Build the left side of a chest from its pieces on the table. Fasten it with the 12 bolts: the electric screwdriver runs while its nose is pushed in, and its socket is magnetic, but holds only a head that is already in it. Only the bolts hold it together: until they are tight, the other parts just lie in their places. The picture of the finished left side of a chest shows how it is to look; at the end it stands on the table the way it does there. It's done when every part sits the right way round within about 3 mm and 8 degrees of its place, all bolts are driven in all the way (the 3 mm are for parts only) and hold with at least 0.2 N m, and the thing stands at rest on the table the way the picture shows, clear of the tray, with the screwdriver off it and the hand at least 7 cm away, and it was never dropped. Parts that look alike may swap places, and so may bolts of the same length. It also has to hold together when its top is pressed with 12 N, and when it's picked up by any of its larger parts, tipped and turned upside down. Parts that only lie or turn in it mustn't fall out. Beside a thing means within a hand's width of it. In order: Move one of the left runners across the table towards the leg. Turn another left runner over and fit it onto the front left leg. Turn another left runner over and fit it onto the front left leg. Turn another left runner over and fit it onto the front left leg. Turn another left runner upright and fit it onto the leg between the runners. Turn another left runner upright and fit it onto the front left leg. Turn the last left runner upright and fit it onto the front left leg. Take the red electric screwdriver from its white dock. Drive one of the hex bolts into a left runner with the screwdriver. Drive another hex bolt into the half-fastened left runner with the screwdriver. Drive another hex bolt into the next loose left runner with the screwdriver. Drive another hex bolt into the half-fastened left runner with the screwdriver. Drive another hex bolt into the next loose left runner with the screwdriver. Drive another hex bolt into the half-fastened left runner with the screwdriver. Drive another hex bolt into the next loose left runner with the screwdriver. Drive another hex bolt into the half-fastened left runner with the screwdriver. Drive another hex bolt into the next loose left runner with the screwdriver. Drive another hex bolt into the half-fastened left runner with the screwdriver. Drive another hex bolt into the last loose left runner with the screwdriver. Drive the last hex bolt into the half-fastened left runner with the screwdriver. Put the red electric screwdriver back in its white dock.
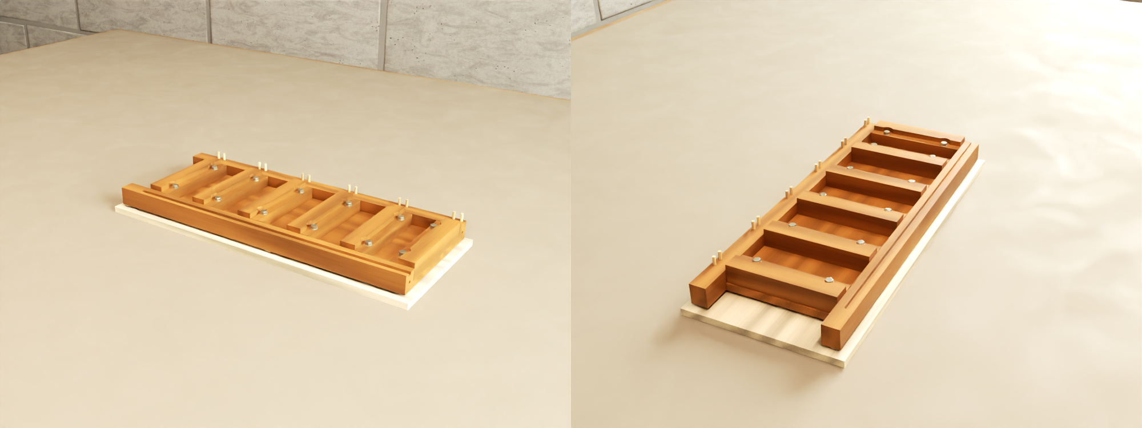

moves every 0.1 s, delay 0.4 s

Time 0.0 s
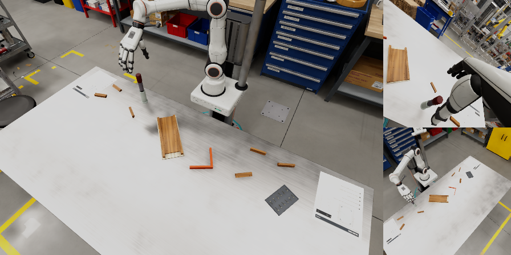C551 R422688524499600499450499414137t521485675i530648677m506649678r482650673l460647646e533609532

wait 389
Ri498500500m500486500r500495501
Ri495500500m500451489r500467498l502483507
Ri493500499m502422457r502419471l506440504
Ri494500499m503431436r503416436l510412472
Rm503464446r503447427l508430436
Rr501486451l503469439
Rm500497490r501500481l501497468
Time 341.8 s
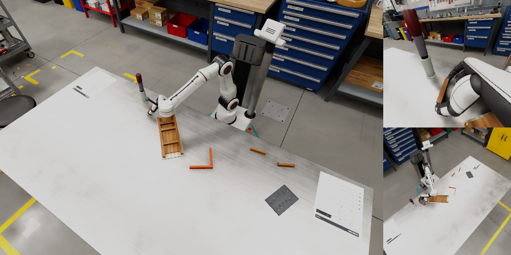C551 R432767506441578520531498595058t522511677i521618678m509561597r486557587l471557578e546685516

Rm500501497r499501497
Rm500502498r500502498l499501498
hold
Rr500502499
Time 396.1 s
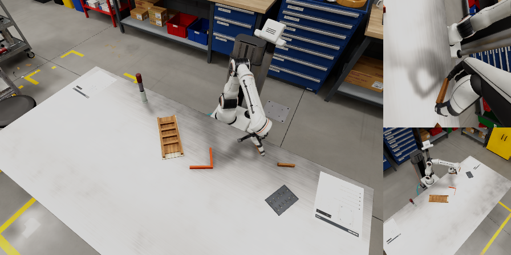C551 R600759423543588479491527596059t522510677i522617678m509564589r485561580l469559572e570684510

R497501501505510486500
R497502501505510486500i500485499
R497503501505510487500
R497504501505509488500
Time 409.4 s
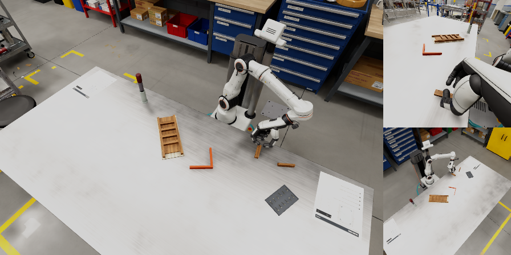C551 R602755420483589458410504544003t524549654i526585657m509562605r486557593l470555584e579683517

R500508501
R500504500
R499501500
hold
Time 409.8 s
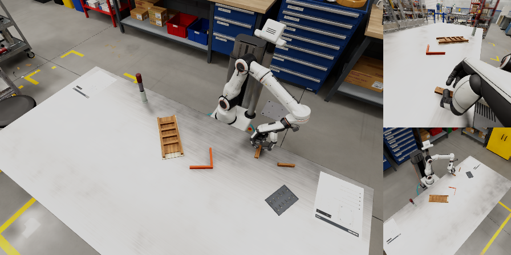C551 R601763420480586454408498538003t524549654i526585657m509562605r486557594l470555584e580683517

hold
hold
hold
hold
hold
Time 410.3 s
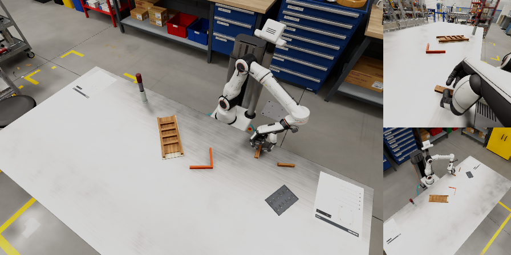C551 R602765420480587454408499538003t524549654i526585657m509562605r486557594l470555584e580683517

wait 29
R499501501
R499503501
R499505500
R500505500
R500505501
R499504501
R499504500
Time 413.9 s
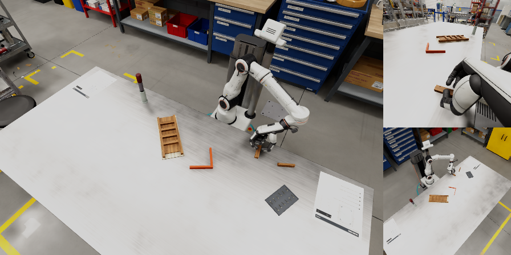C551 R601765420480587454408499538003t524549654i526585657m509562605r486557594l470555584e580683517

R499505500
R499505501
R500504501
hold
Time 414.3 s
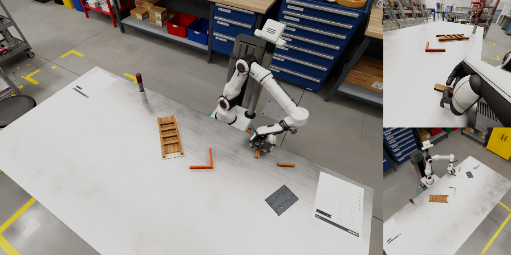C551 R602768420480587454408499538003t524549654i526585657m509562605r486557594l470555584e581684516

R499499500
hold
Ri499500500
Ri499500500
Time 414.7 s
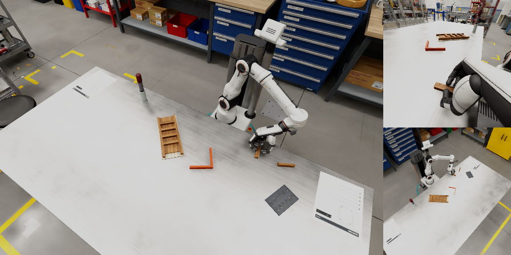C551 R601770420480586454408499538003t524549654i526585656m509562605r486557594l470555584e581684516

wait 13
Rt500504500i500496500
R500500501t500505500i500495500
hold
Rt500498500i500495500
Rt500500499i500498499
